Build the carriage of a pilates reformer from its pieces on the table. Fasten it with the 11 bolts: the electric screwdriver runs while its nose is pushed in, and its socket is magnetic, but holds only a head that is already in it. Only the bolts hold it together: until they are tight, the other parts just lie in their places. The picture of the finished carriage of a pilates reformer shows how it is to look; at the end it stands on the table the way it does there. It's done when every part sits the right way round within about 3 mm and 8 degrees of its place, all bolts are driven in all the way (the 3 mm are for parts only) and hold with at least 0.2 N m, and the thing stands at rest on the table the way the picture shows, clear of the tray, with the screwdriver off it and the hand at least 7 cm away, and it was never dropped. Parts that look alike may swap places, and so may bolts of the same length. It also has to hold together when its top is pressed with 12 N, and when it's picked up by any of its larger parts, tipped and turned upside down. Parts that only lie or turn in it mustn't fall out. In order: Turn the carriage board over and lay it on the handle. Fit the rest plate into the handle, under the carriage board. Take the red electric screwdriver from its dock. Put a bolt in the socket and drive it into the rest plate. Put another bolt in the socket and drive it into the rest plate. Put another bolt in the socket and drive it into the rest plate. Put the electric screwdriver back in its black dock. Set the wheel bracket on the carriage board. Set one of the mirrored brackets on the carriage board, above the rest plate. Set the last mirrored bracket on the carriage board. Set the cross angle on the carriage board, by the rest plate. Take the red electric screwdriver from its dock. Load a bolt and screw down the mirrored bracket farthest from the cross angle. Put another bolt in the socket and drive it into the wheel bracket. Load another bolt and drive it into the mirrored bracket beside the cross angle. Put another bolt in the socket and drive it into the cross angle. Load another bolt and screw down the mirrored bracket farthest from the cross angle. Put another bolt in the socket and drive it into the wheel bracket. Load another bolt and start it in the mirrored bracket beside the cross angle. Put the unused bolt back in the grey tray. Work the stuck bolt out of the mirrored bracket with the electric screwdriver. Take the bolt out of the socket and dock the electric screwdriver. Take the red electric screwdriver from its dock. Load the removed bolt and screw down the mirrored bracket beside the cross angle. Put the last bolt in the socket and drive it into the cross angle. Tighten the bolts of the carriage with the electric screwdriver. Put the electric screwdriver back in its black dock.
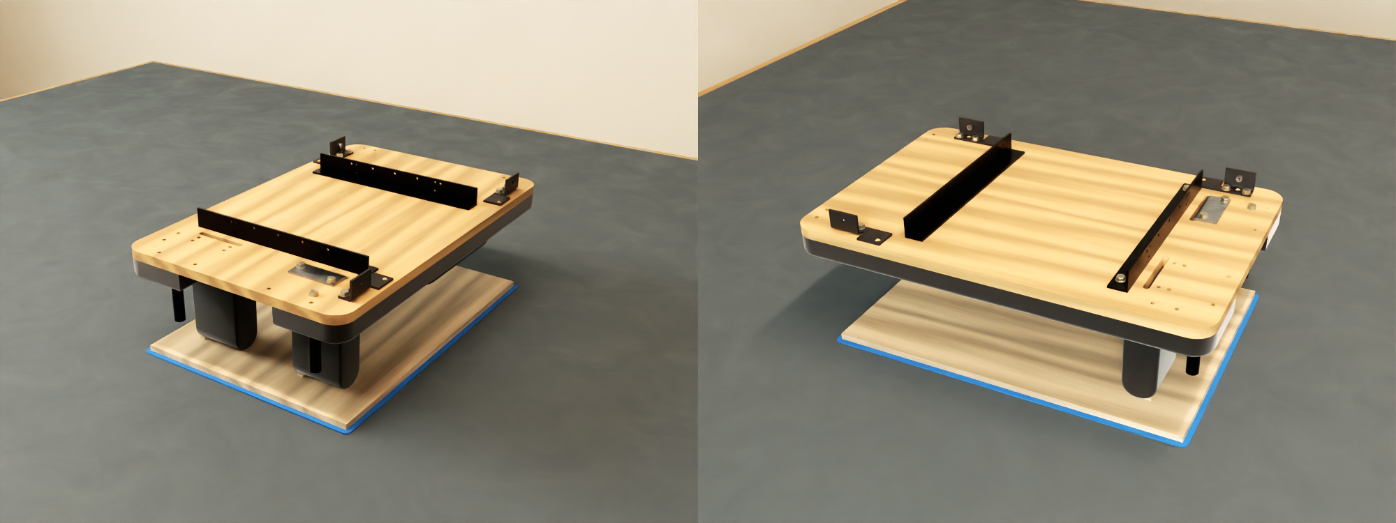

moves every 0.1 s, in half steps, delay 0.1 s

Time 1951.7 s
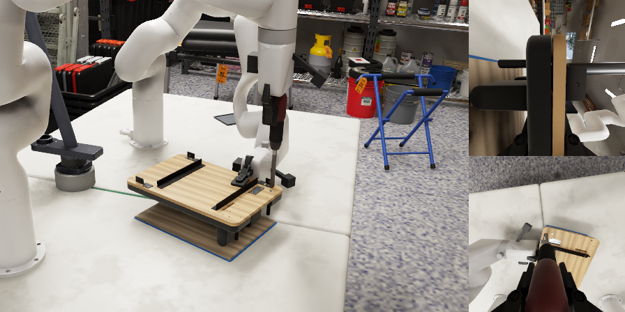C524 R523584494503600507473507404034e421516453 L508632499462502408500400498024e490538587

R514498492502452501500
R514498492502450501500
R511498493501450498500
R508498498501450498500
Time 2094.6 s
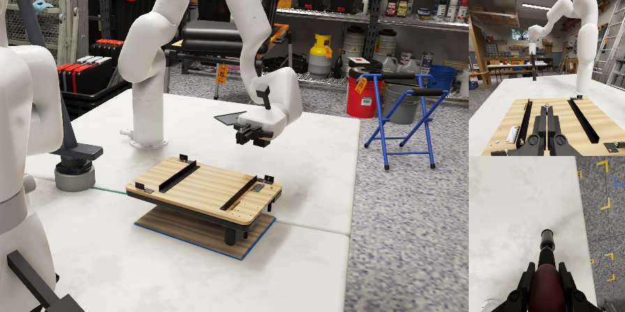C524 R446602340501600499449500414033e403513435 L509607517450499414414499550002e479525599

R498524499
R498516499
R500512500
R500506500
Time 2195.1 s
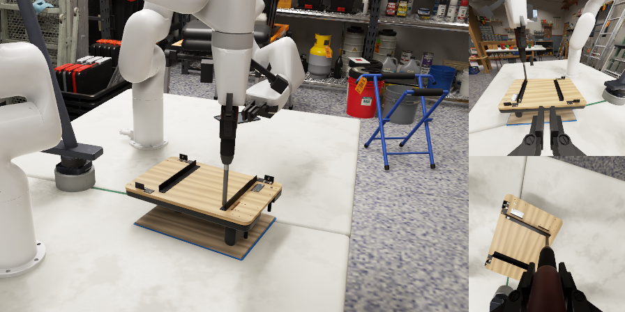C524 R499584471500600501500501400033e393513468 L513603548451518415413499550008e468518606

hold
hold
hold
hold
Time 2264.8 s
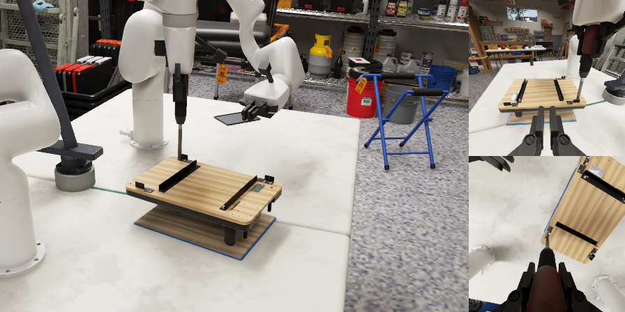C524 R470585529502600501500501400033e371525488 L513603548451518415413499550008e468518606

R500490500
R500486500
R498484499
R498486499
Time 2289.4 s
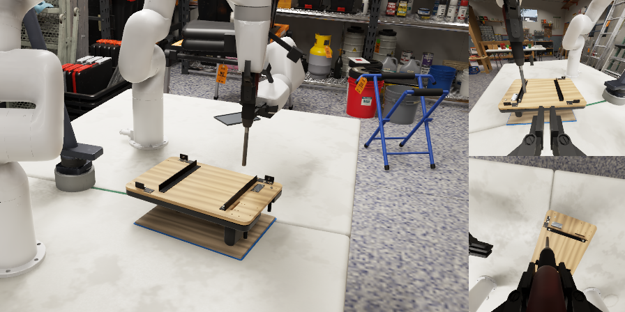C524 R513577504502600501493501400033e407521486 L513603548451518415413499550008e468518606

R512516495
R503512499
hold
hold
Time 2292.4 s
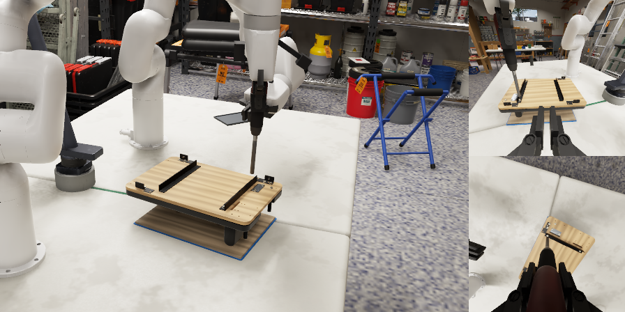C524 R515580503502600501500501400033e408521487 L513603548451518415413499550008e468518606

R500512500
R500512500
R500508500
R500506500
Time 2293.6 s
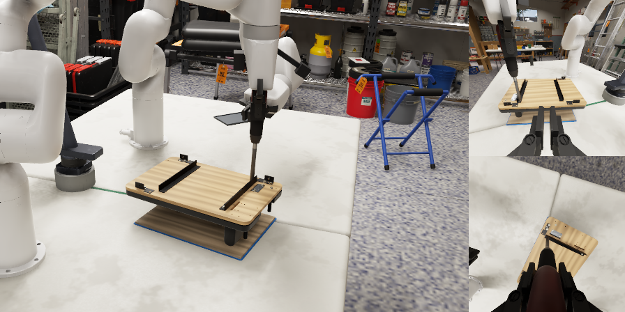C524 R515585503502600501500501400033e408522488 L513603548451518415413499550008e468518606

hold
hold
hold
hold
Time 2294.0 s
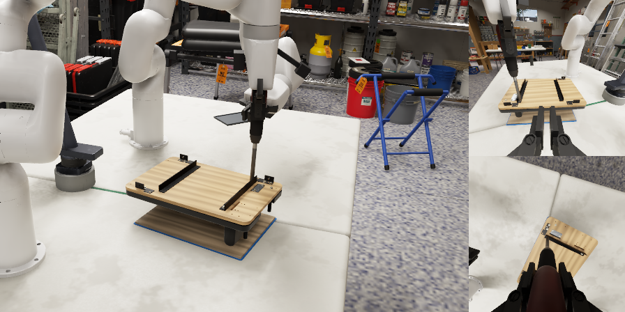C524 R515585503502600501500501400033e408522488 L513603548451518415413499550008e468518606

hold
hold
hold
hold
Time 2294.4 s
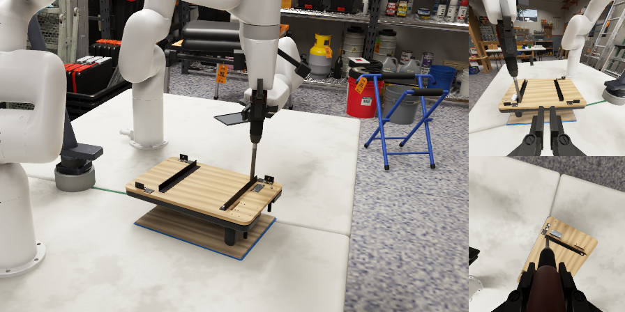C524 R515585503502600501500501400033e408522488 L513603548451518415413499550008e468518606

hold
hold
hold
hold
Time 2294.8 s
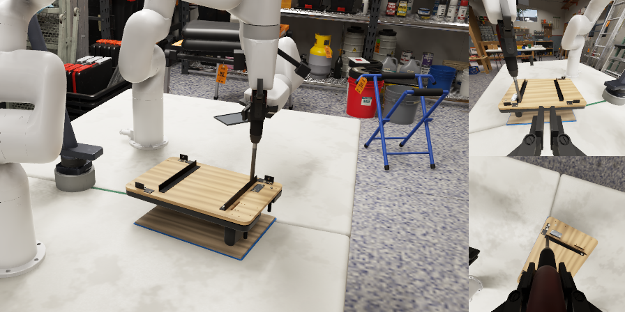C524 R515585503502600501500501400033e408522488 L513603548451518415413499550008e468518606

hold
hold
hold
hold
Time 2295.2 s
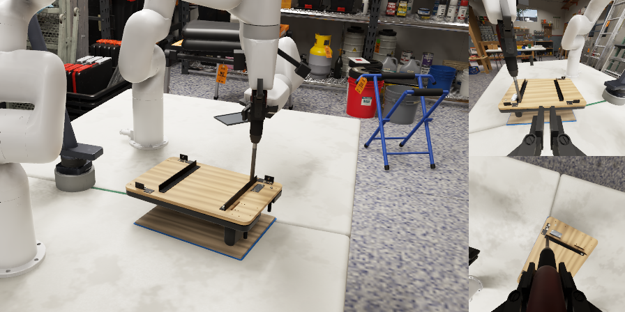C524 R515585503502600501500501400033e408522488 L513603548451518415413499550008e468518606

hold
hold
hold
hold
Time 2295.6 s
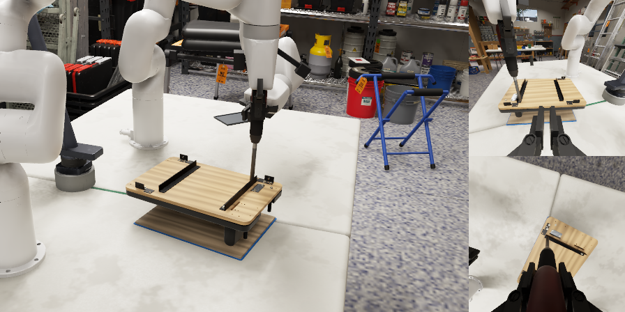C524 R515585503502600501500501400033e408522488 L513603548451518415413499550008e468518606

hold
R500502500
R500506500
R500508500
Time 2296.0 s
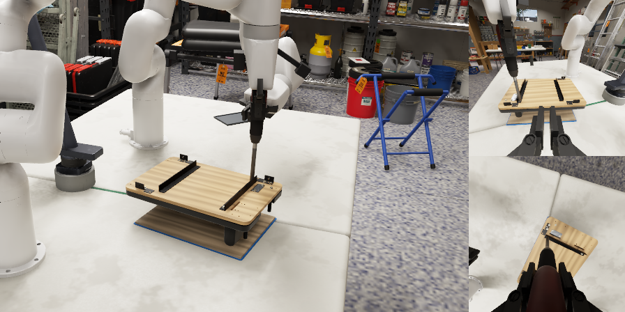C524 R515585503502600501500501400033e408522488 L513603548451518415413499550008e468518606

R500510500
R498514499
R498516499
hold
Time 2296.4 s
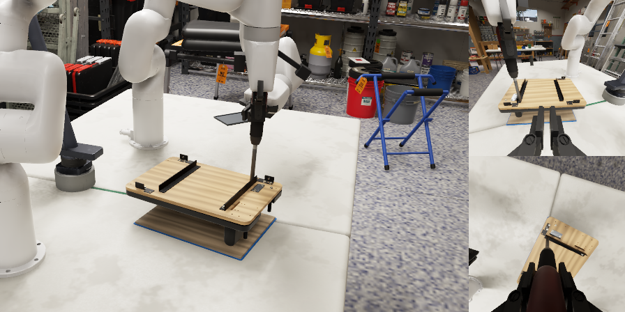C524 R515586503502600501500501400033e408522488 L513603548451518415413499550008e468518606

R498512499
hold
hold
hold
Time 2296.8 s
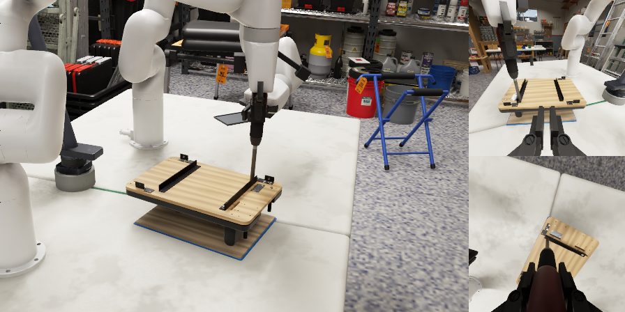C524 R515586502502600501500501400033e408522488 L513603548451518415413499550008e468518606

hold
hold
R497512501
hold
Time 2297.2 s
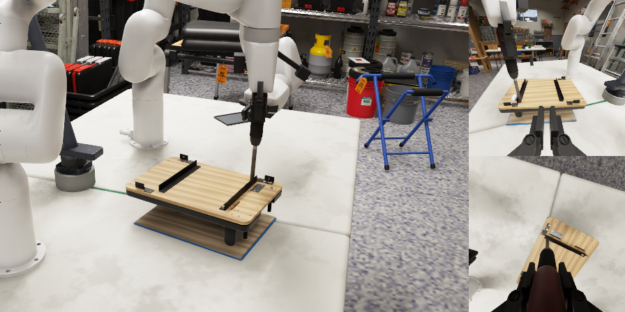C524 R515586502502600501500501400033e408522488 L513603548451518415413499550008e468518606

hold
hold
hold
R498508499
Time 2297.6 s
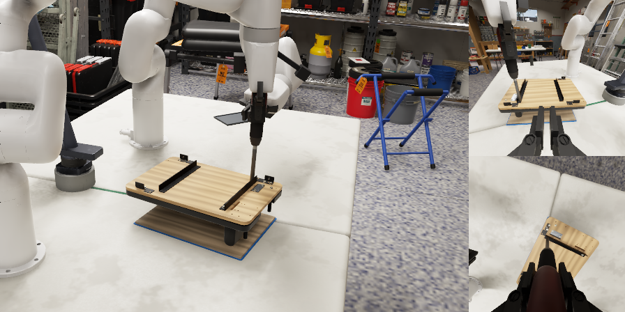C524 R515586503502600501500501400033e408522488 L513603548451518415413499550008e468518606

R498502499
R498498499
R497496501
R497498501
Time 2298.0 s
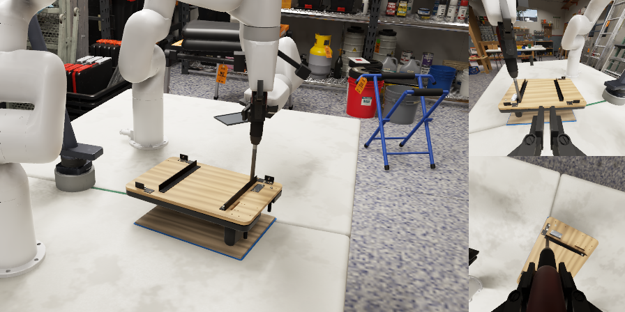C524 R515585502502600501500501400033e408522488 L513603548451518415413499550008e468518606

hold
hold
hold
R500498500
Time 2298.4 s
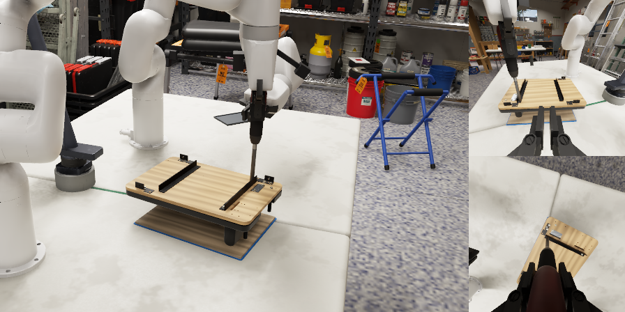C524 R515585503503600501500501400033e408522488 L513603548451518415413499550008e468518606

hold
hold
hold
hold
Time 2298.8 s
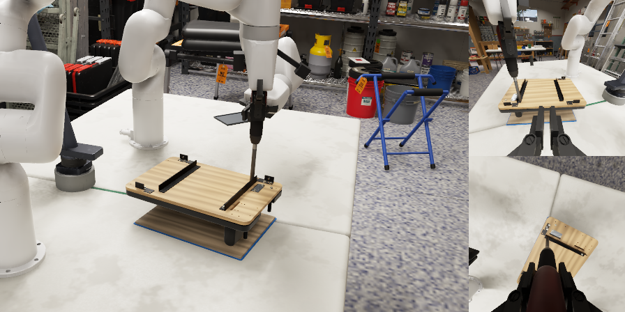C524 R515585503503600501500501400033e408522488 L513603548451518415413499550008e468518606

hold
hold
hold
hold
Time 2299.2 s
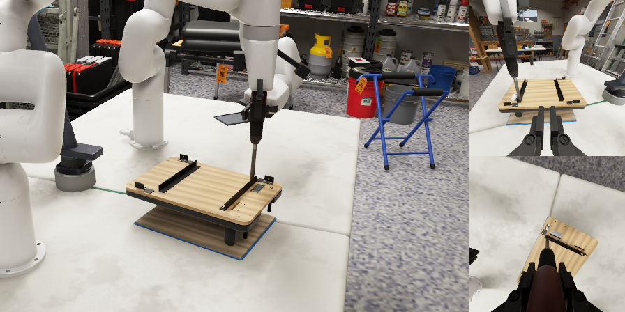C524 R515585503503600501500501400033e408522488 L513603548451518415413499550008e468518606

hold
hold
hold
hold
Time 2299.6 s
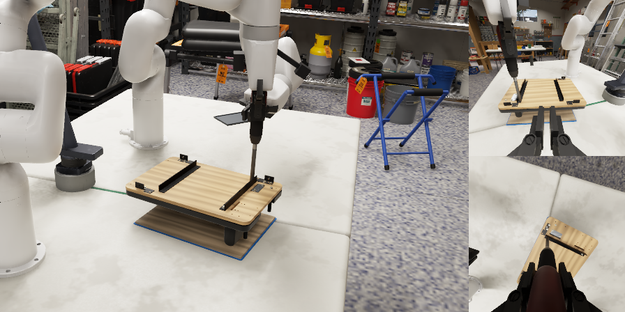C524 R515585503503600501500501400033e408522488 L513603548451518415413499550008e468518606

hold
hold
hold
hold
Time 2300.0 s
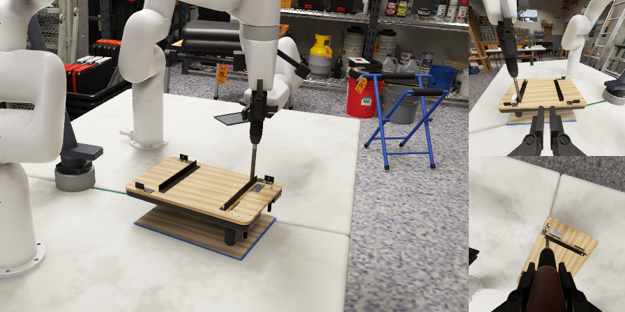C524 R515585503503600501500501400033e408522488 L513603548451518415413499550008e468518606

hold
hold
hold
hold
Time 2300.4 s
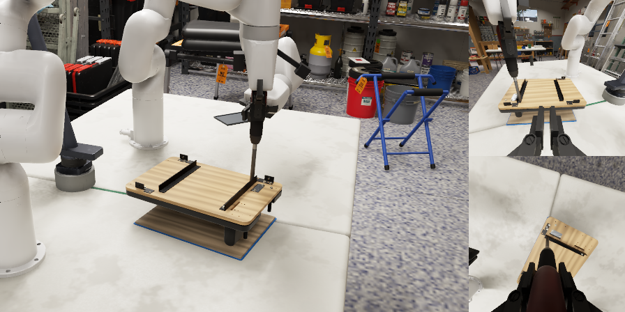C524 R515585503503600501500501400033e408522488 L513603548451518415413499550008e468518606

hold
R500496500
R500492500
R500488500
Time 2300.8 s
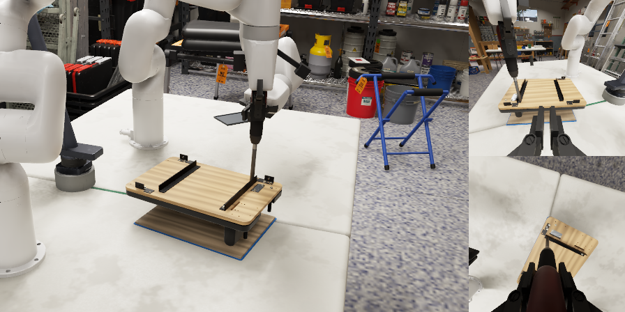C524 R515585503503600501500501400033e408522488 L513603548451518415413499550008e468518606

R500486500
R498486499
R498488499
R499490502
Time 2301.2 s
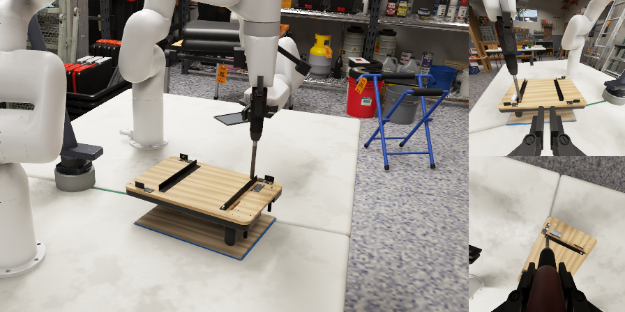C524 R515582503502600501500501400033e408522487 L513603548451518415413499550008e468518606

R501492503
hold
hold
hold
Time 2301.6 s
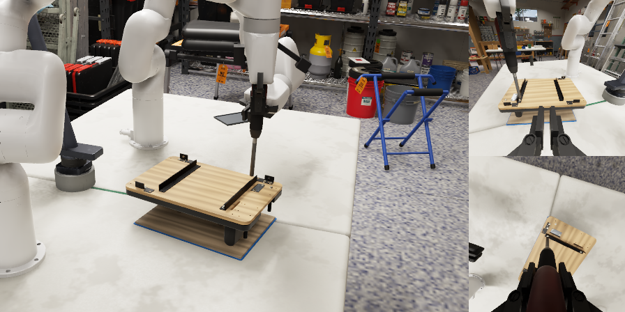C524 R515582503502600501500501400033e408522487 L513603548451518415413499550008e468518606

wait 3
R501496498
R504490498
R510484499
R516482500
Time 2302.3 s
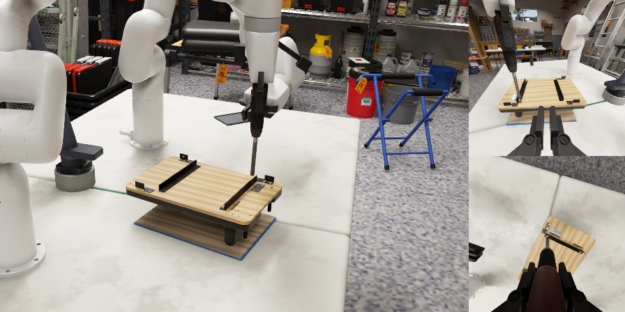C524 R516580502502600501499501400033e409522487 L513603548451518415413499550008e468518606

R520486502
R525488500
R523496499
R519502499
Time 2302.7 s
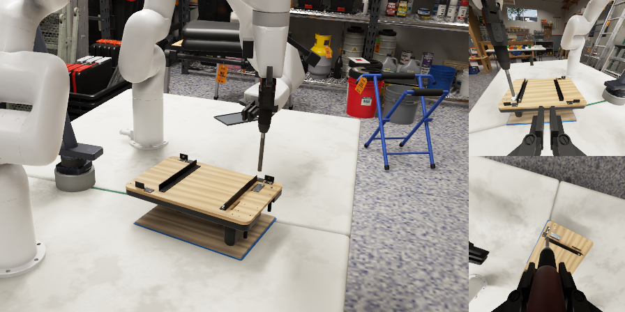C524 R521578503502600501500501400033e414524489 L513603548451518415413499550008e468518606

R513508498
R507508499
R503506499
hold
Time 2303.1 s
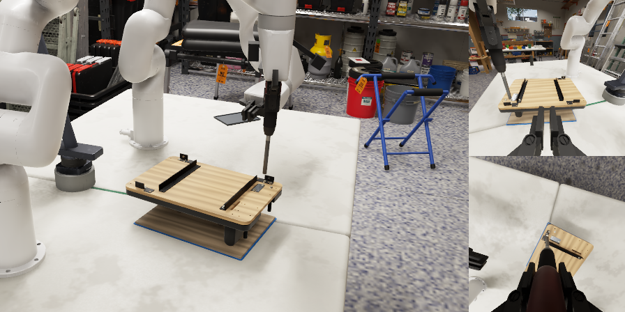C524 R522580503502600501500501400033e416525490 L513603548451518415413499550008e468518606

hold
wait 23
R500500500
R500504500
R502508501
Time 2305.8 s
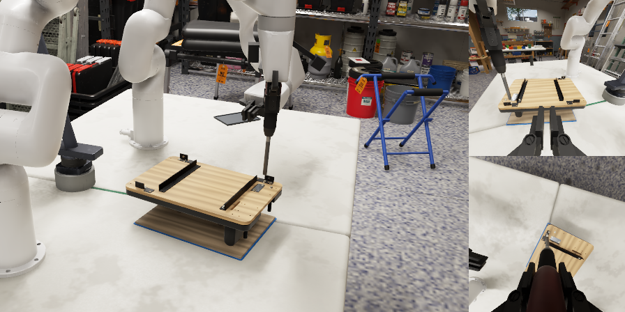C524 R523581503502600501500501400033e416525490 L513603548451518415413499550008e468518606

R502512501
R502512501
R500510500
R502506501
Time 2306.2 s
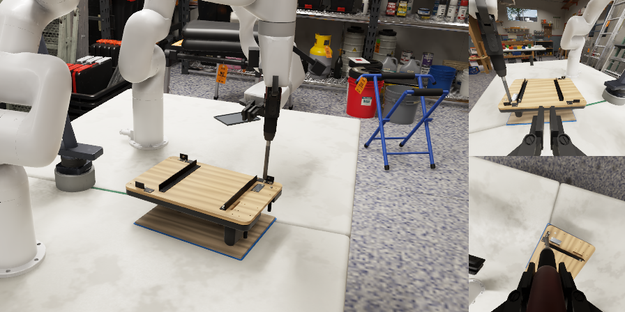C524 R523583503502600501500501400033e416525490 L513603548451518415413499550008e468518606

R500504500
R500504500
R500504500
hold
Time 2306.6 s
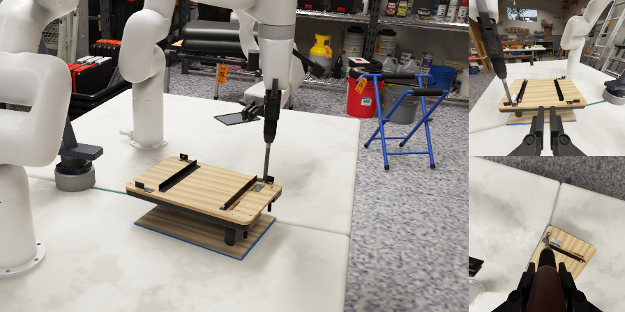C524 R523584503502600501500501400033e416526491 L513603548451518415413499550008e468518606

hold
hold
hold
hold
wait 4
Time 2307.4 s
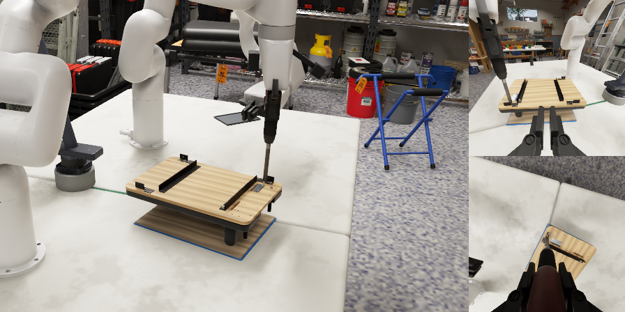C524 R523584503502600501500501400033e416526491 L513603548451518415413499550008e468518606

hold
hold
hold
hold
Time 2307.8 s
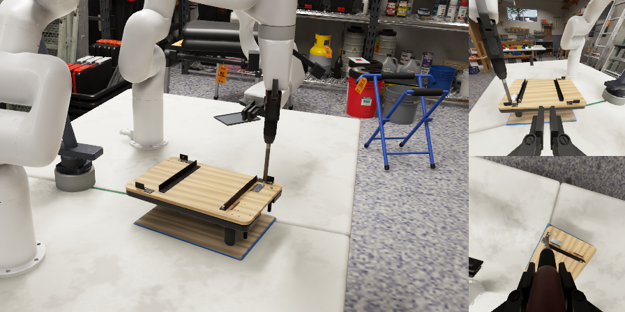C524 R523584503502600501500501400033e416526491 L513603548451518415413499550008e468518606

hold
hold
hold
hold
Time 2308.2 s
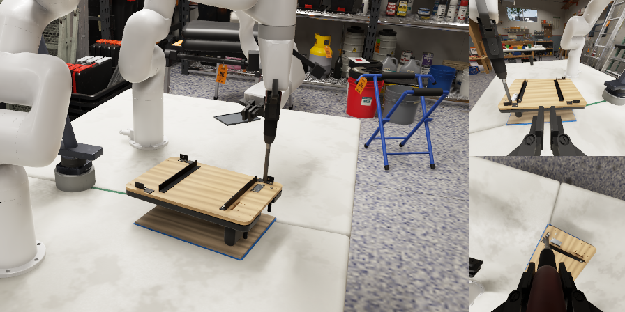C524 R523585503502600501500501400033e416526491 L513603548451518415413499550008e468518606

hold
hold
hold
hold
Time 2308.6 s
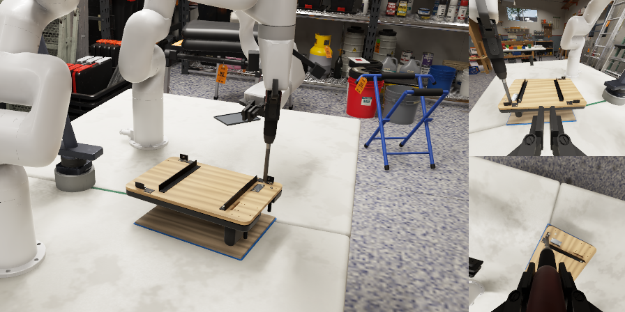C524 R523584503502600501500501400033e416526491 L513603548451518415413499550008e468518606

hold
hold
hold
hold
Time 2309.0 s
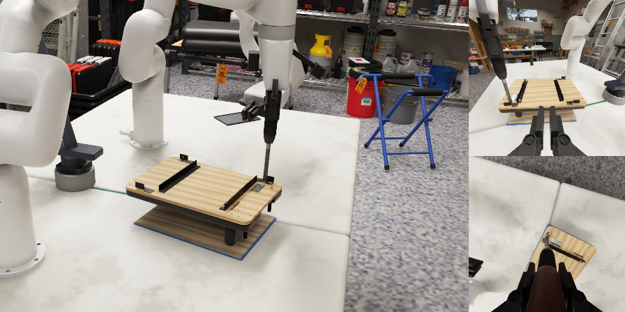C524 R523584503502600501500501400033e416526491 L513603548451518415413499550008e468518606

hold
hold
R500498500
hold
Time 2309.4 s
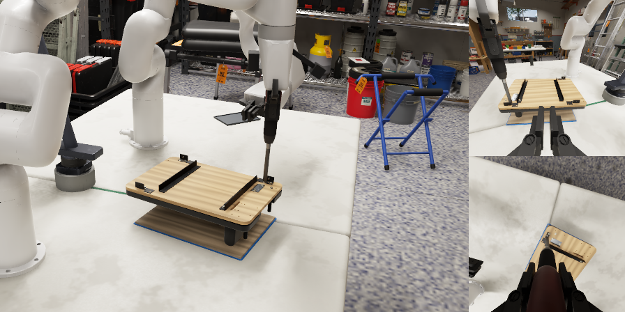C524 R523584503502600501500501400033e416526491 L513603548451518415413499550008e468518606

R498496499501514498500
R498496499500532500500
R500498500500542500500
R500500500498546499500
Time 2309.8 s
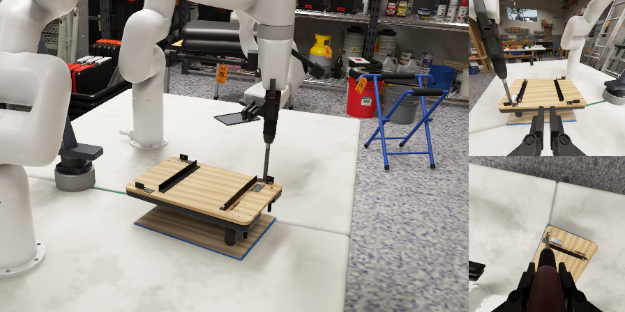C524 R523584503502600501484501401033e415527492 L513603548451518415413499550008e468518606

R500500500498548499500
R500498500500546500500
R500498500500546500500
R500498500500548500500
